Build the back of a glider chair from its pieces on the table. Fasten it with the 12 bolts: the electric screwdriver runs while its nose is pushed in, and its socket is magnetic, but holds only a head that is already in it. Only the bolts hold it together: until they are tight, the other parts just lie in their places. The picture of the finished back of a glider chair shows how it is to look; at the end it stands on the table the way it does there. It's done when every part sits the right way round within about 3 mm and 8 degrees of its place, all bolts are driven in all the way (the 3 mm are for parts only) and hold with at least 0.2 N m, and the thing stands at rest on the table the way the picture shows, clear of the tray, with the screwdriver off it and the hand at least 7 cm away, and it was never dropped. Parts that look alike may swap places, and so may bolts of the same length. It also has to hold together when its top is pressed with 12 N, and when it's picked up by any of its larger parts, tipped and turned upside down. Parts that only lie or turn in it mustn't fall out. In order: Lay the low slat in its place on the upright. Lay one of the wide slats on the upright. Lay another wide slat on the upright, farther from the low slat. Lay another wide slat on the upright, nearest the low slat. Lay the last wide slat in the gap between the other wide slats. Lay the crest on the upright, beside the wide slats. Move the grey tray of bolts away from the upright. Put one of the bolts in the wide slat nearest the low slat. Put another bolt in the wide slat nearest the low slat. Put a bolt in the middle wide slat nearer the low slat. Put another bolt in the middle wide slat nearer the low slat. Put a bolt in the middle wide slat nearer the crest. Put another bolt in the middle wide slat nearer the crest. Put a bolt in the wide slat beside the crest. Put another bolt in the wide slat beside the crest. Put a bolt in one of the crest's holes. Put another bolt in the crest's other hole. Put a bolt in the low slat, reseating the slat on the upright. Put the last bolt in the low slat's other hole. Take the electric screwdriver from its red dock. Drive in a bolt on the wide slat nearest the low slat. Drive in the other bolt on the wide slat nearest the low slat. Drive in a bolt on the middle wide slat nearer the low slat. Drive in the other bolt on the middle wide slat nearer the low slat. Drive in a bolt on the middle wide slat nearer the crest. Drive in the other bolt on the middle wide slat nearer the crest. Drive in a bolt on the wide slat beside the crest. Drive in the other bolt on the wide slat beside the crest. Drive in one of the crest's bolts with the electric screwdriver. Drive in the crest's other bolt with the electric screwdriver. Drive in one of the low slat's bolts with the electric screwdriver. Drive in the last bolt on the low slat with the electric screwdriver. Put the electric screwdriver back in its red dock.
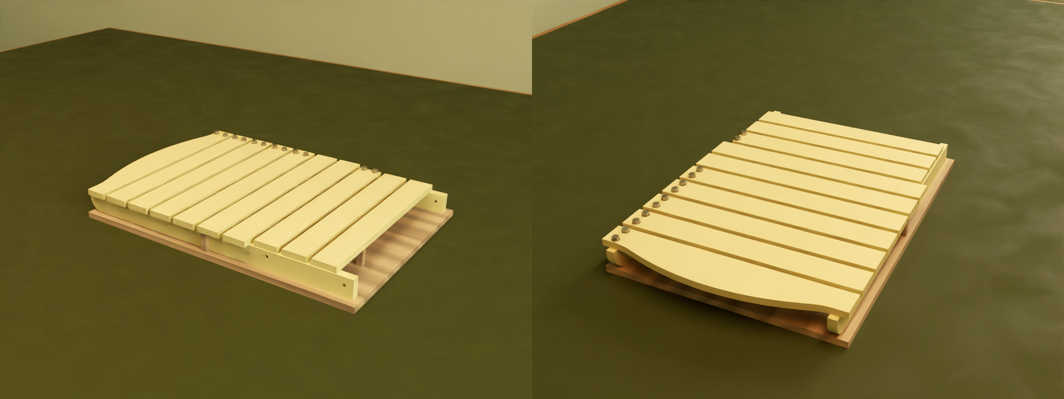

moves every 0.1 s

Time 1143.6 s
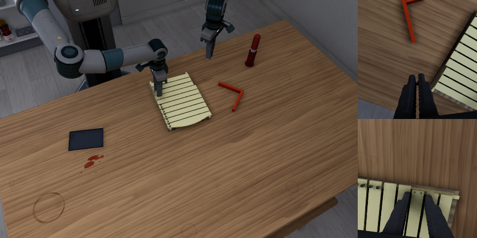C555 R482775477498600499464500593030e406692445 L542744508500600500447500415006e558687590

R499492501
R499489500
R497485498
R492482496499500500493
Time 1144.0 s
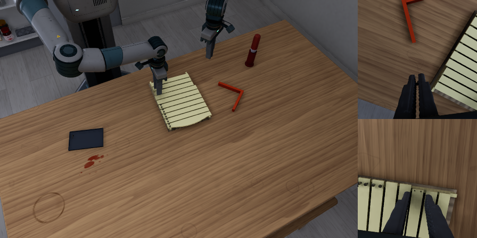C555 R482771477498600499464500593030e406690445 L542744508500600500447500415006e558687590

R484480491499499501500
R476481485498499503493
R466484478498498505500 L496500499
R456487474497498506495 L492501497
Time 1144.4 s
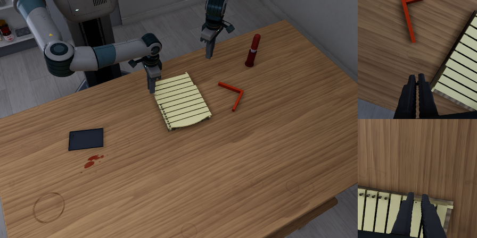C555 R473765471495600497462501593011e401685440 L541744508500600500448500415006e558688590

R449490469497498507500 L485505492
R444494465496498508500 L476508487
R444496464496498508500 L467512481
R444499465496498508500 L459514477
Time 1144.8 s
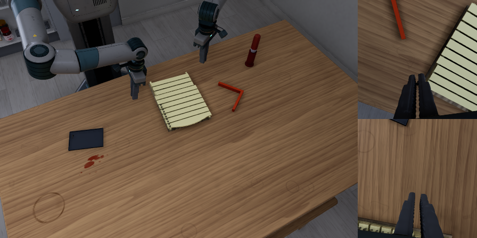C555 R453763459486599492460502591011e388681433 L533748502500600500447501415006e558690584

R444500466496497508500 L453517473
R443500466496498509500 L448519471
R442501465496498509500 L447520470
R442502466497498509500 L446521470
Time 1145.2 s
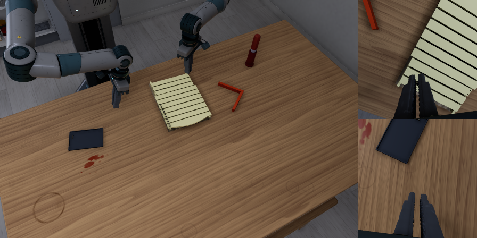C555 R433763446477596486457502590011e373678428 L515755492501600501447501415006e555698568

R443504466497497508500e462493491 L449520471
R443504467496497508500 L451520472e482518454
R444505466496498508500 L457520476
R444506466496498508500 L465518480
